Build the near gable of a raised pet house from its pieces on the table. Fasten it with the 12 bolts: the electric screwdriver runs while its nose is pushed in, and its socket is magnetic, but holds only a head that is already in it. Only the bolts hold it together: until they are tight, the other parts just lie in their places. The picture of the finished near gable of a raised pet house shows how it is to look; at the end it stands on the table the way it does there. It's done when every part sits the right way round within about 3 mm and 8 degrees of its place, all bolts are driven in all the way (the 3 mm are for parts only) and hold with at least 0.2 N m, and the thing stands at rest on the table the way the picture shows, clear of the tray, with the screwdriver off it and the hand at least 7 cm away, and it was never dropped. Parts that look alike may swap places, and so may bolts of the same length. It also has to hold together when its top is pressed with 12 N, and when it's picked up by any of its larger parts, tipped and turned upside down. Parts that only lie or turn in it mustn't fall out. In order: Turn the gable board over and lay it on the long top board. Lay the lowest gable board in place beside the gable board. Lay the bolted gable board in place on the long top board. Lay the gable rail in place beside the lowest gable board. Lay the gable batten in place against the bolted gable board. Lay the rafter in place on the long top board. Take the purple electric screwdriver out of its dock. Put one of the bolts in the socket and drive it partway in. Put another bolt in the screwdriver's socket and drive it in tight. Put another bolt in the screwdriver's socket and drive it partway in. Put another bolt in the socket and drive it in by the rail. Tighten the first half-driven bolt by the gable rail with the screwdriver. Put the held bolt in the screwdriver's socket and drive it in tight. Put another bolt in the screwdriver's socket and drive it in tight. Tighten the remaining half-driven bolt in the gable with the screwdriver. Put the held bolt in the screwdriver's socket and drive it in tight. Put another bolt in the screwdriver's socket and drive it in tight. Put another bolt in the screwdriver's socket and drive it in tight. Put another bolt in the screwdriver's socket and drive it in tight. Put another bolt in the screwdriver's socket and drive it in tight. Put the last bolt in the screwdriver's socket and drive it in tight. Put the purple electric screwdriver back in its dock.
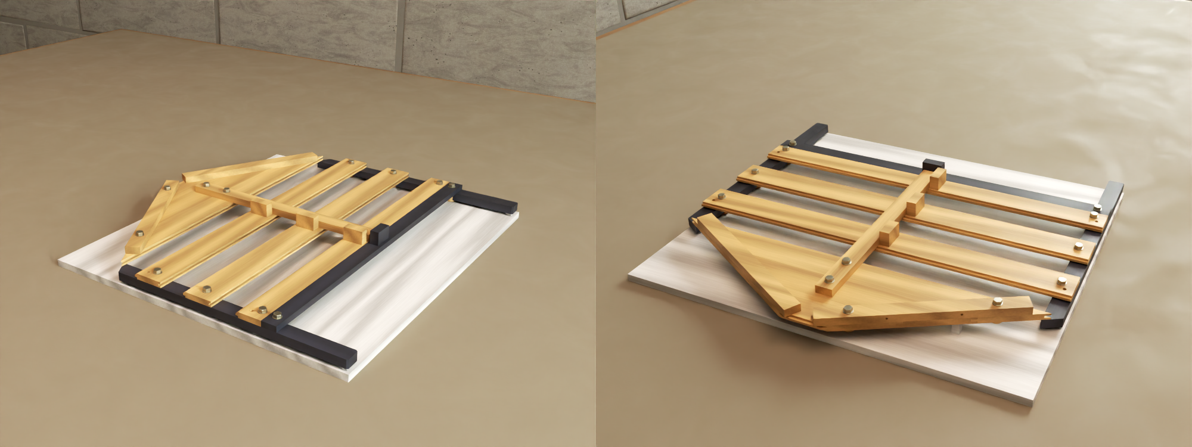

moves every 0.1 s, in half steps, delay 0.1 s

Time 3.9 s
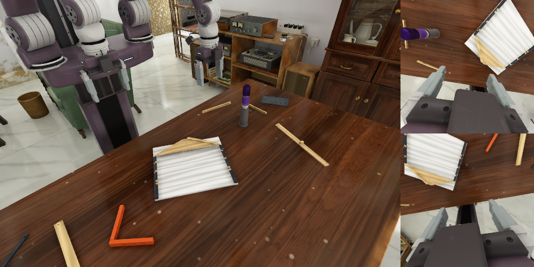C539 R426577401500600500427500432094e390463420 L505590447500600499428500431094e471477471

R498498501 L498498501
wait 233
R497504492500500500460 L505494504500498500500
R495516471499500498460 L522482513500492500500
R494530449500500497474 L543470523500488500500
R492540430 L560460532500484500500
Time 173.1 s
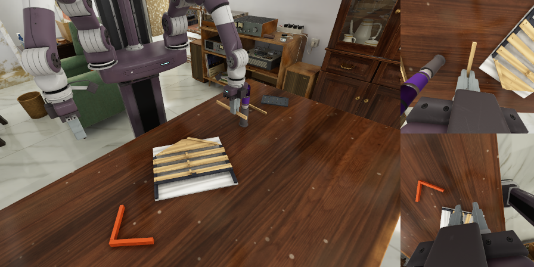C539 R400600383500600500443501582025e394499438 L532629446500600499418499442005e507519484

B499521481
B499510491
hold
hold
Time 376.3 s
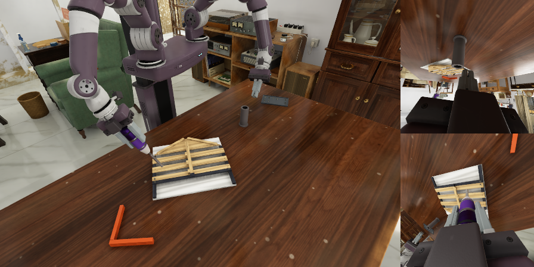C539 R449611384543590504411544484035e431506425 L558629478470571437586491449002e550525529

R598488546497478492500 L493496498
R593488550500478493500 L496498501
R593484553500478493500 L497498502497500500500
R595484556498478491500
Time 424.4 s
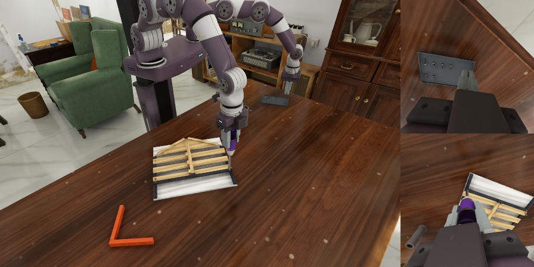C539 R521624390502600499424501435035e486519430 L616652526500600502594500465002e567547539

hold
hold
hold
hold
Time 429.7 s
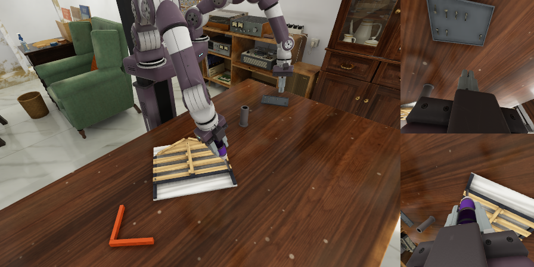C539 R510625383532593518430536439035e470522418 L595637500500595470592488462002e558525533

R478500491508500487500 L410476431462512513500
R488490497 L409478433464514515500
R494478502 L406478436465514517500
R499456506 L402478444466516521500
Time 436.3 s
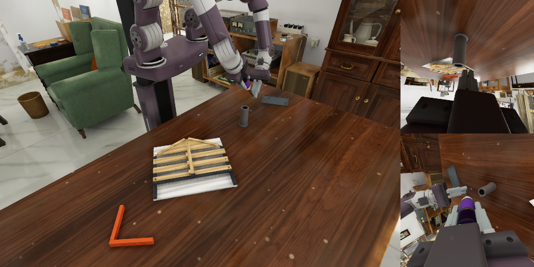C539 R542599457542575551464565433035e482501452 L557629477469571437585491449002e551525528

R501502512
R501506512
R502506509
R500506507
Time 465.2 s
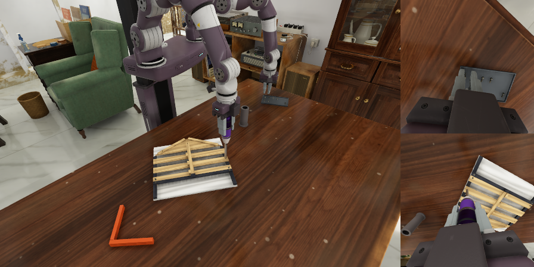C539 R518622406501600498430500429035e486511437 L591656538506599515592500462014e564534537

hold
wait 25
L498504501500500500495
R498502501 L498520501502498499500
R498504501 L498528501
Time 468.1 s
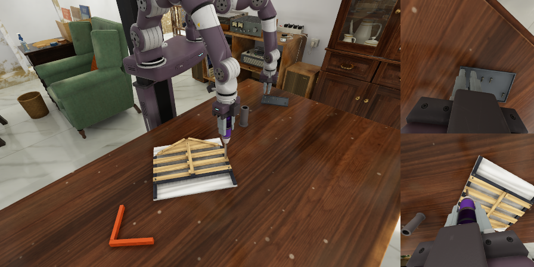C539 R518622406502600498430500429035e486511437 L591657538506599515593500462008e565536537

R498506501 L497526500
R498506501 L497516500
hold
R497504500
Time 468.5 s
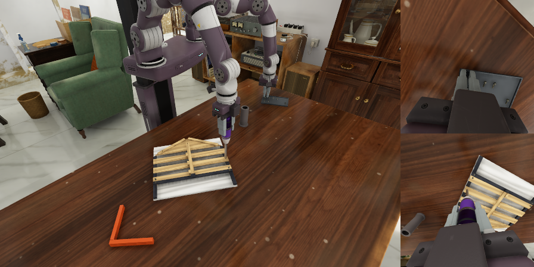C539 R518623406501600498430500429035e486511437 L591662538506599516593500463008e565540536

hold
hold
hold
L500498500500500500503
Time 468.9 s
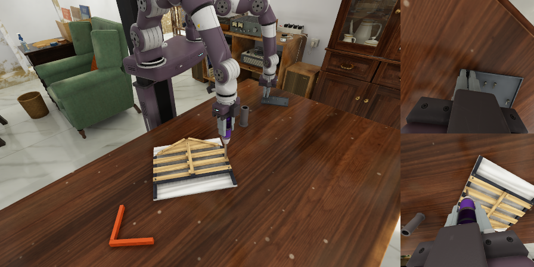C539 R518623405502600499430500429035e486511437 L591662538506599515593500463008e565540536

R498502501 L500498500500500500503
L498498501500500500497
R497502502
L497498500
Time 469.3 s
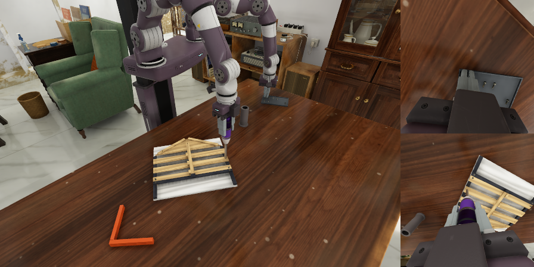C539 R518623406501600499430500429035e486511437 L591662538506599515593500463003e565540536

R496502501 L496500495
L497500492
R497504500 L496498491
L495498494496500501500
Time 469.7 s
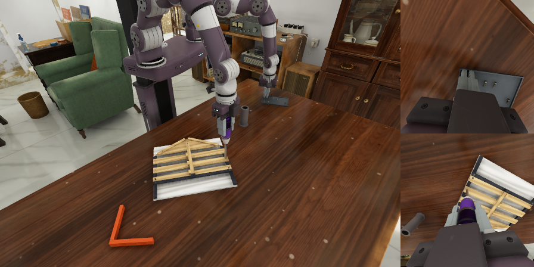C539 R518623406502600499430500429035e486511437 L591663537506599515593500463003e565540535

R500502500 L495500496491500504500
L496500498485500506500
R500504503 L496500498480500507500
L497502500484500505500
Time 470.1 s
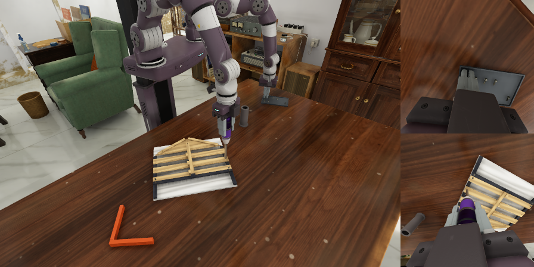C539 R518623405501600499430500429035e486511437 L590663536503600508593500463003e567539539

R497502502 L499502498491500502500
L497502500
R496502501
hold
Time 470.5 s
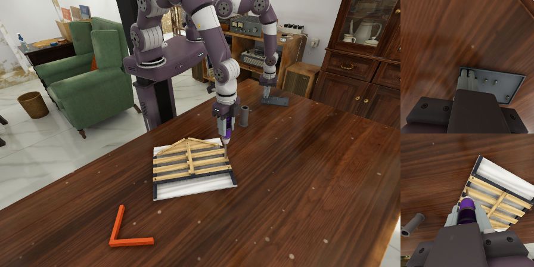C539 R518623406502600498430500429035e486511437 L590663536502600502593499463003e567540541

hold
L497500500500500500495
hold
hold
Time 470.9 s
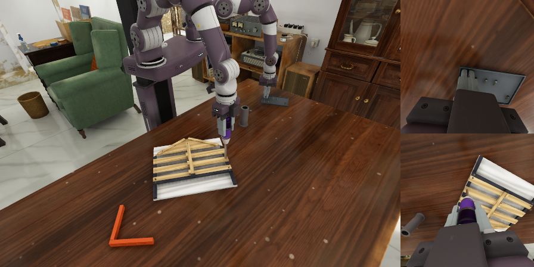C539 R518623406502600498430500429035e486511437 L590663536502600502593499463002e567540541

R498502501 L498500501
hold
R498498501
R498496501
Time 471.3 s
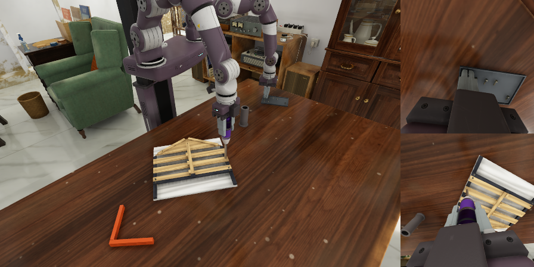C539 R518623406502600498430500429035e486511437 L590663536502600502593499463002e567540541

hold
R498498501
hold
hold
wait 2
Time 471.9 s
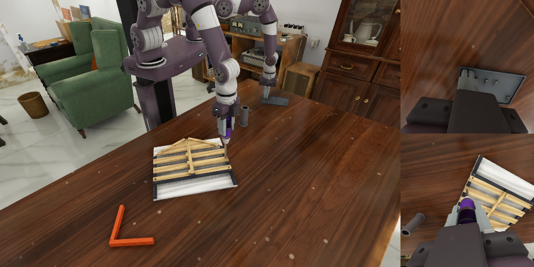C539 R518623406502600498430500429035e486511437 L590663536502600502593499463002e567540541

hold
hold
hold
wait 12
L499490498
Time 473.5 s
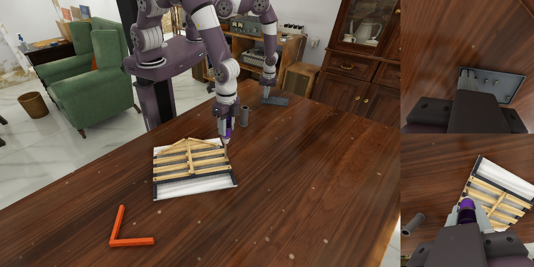C539 R518623406502600498430500429035e486511437 L590663536502600502593499463002e567540541

R498502501 L499466496498500501500
R498504501 L497442482493500500500
R497506502 L489432456483502498500
R497508502 L481438432475504497500
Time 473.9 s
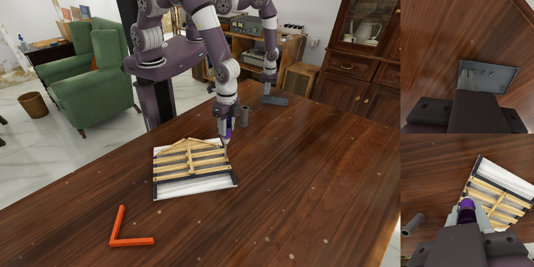C539 R518623406502600498429500429035e486511437 L589653531503600497593496463002e564530540

L475452418469504499500
L471464409466504501500
L465466404462506503500
L456464403462508506500
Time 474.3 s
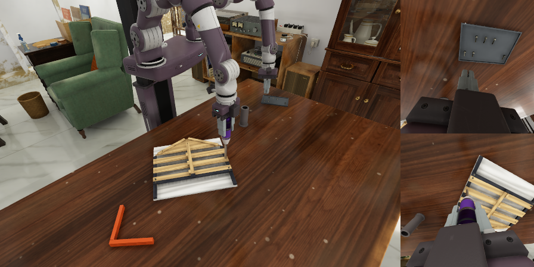C539 R518624406502600498430500429035e486511437 L583645514502597475591489461002e559524536

L450462405463510511500
L445462408462512513500
L442462414463512518500
L438460419465514519500
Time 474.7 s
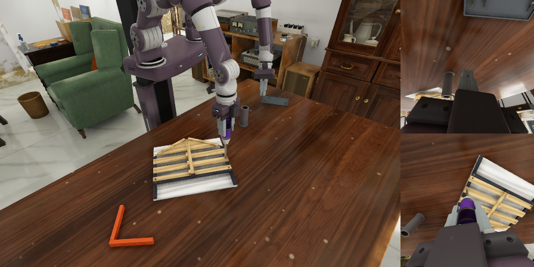C539 R518624406502600498430500429035e486511437 L571637494490587452590487458002e555522532

R498504501 L438462424469516521500
L441464432473516521500
L452472451481512517500
L469480469487508512500
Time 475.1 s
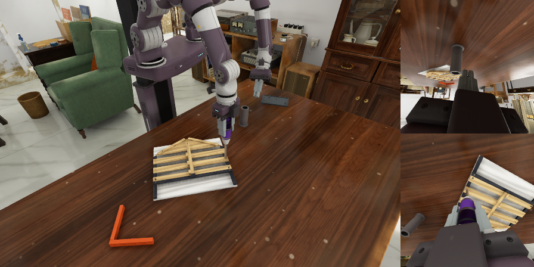C539 R518624406502600499430500429035e486512437 L560630480473575439586490451002e553523528

R497504502 L481488482490506507500
L490492493495504504500
L493496498
R498504501 L496496498498500501500
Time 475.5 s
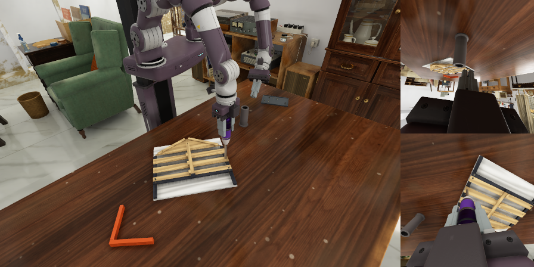C539 R518624406502600498430500429035e486512437 L557629478469571437585492448002e553523527

hold
hold
hold
hold
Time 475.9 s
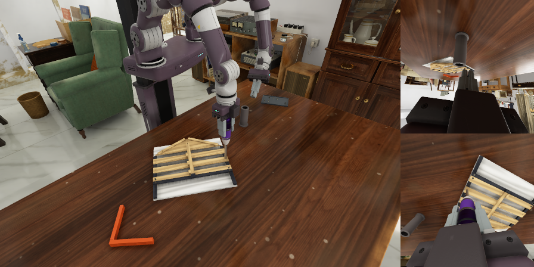C539 R518624406502600499430500429035e486512437 L557629477469571436585492449002e553524527

R497504502
hold
hold
hold
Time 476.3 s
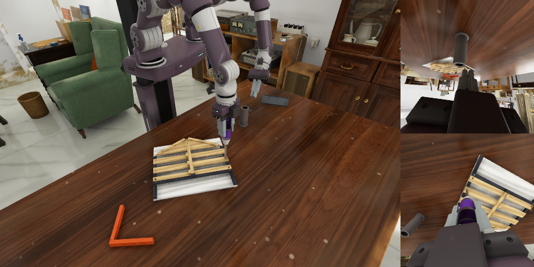C539 R518624406502600498430500429035e486512437 L557629477469571436585492449002e553524527

hold
R498504501
hold
R497504502
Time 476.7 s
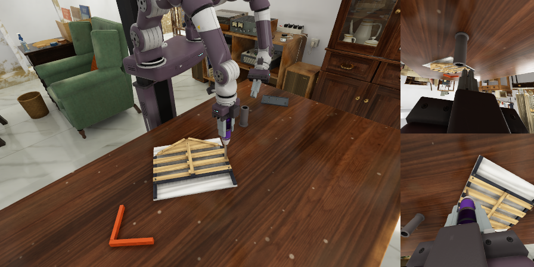C539 R518624406502600499430500429035e486512437 L557629477469571436585492449002e553524527

hold
hold
hold
hold
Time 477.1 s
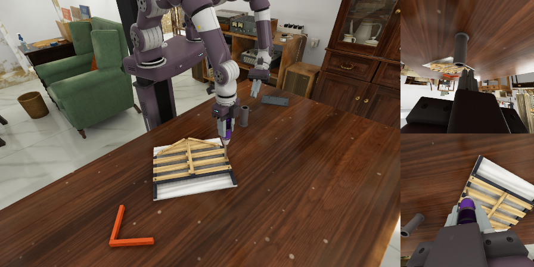C539 R518624406502600498430500429035e486512437 L557629477469571436585492449002e553524527

hold
hold
R498498501
R498494501
R498496501
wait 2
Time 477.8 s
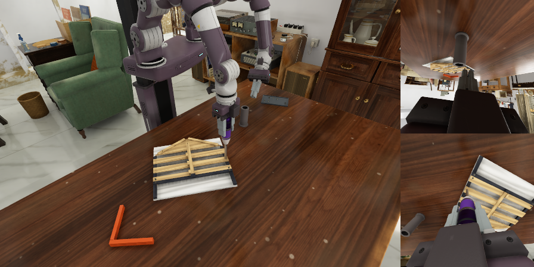C539 R518623406502600499430500429035e486511437 L557629477469571436585492449002e553523527

hold
hold
hold
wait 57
R492498496505500496500
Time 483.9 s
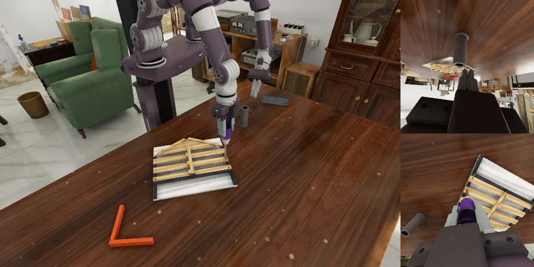C539 R518623406502600499430500429035e486511437 L557629477469571436585492449002e553523527

R484496489508500491500
R479498483513500488500 L497498500
R476496478516500485500
R472498473516500485500
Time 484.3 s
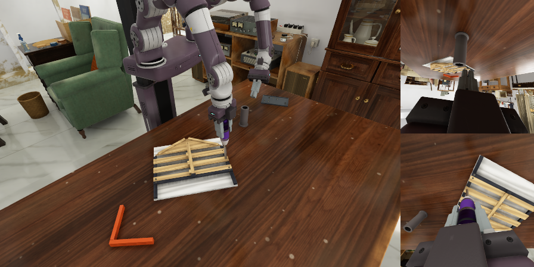C539 R515624403511599508430513429035e480512431 L557629477469571436585492449002e553523527

R471500472518500484500
R468504471519500483500
R468504471519500483500
R473502478515500486500
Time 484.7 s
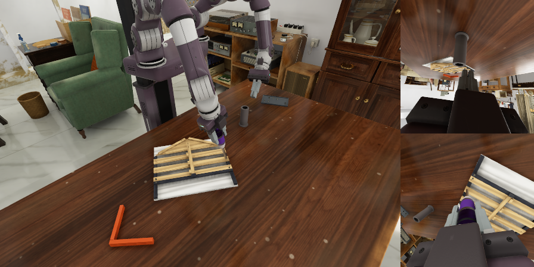C539 R510625397526594523434535433035e472518422 L557629477469571436585492449002e553523527

R481496485508500491500
R490490493
R494478499502500499500
R500458503
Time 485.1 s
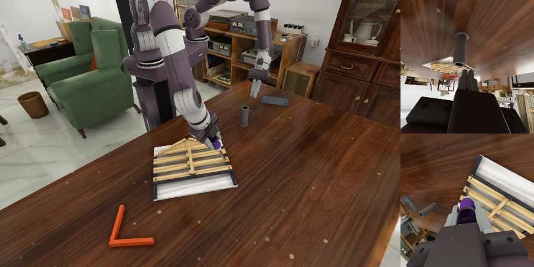C539 R506624393531591528436542435035e469519419 L557629477469571437585492449002e553523527

R508440511
R527434532502498496500
R547438552501494492500
R558450569503492490500
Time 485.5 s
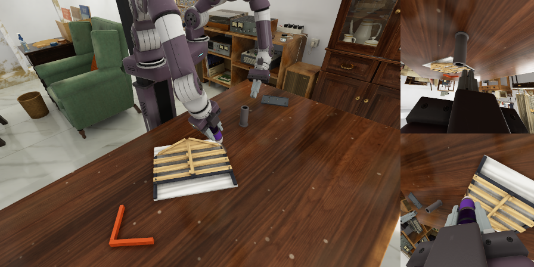C539 R510613397533590529438544435035e470510426 L557629477469571437585492449002e553523527

R559462581504492489500
R558468586506492488500 L500498503
R555468589506492488500
R550466592506490488500
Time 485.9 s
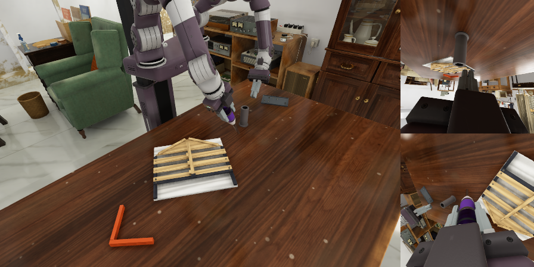C539 R523605414538587533445549433035e474504435 L557629477469571437585492449002e553523527

R544466595509488488500
R538470597510488490500
R534472597512488489500
R529470598512488489500
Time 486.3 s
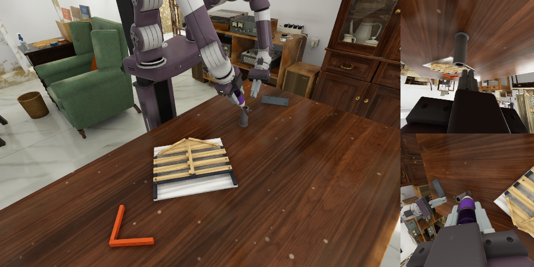C539 R533599434541582540454557431035e477500445 L557629477469571437585492449002e553523527

R523470593513488490500
R514476572511490494500
R508482547508494497500
R502488526505496496500
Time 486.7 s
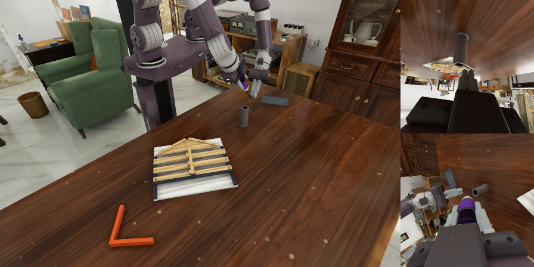C539 R538594451542576549463564433035e478498451 L557629477469571436585492449002e553523527

R499494516
hold
R498496504
hold
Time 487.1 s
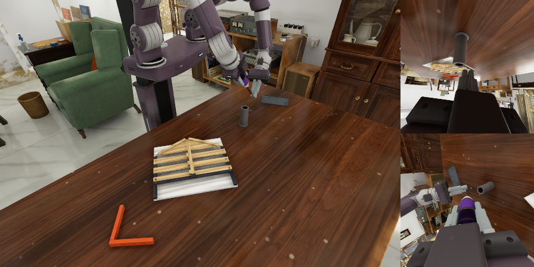C539 R539594453543575551465565433035e478497452 L557629477469571436585492449002e553523527

R498496501
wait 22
R500500503
R503510510
R505518516
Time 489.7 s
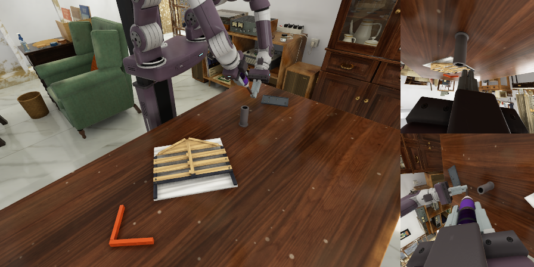C539 R539594454543575551464565433035e479498452 L557629477469571436585492449002e553523527

R505518516
R504514512
R500506507 L498496501
R498502504
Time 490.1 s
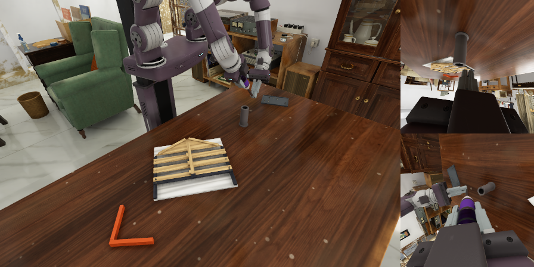C539 R540599456542575551464565433035e481500452 L557629477469571436585492449002e553523527

R499500506
R499502508
R499500508
R499498508 L497496500
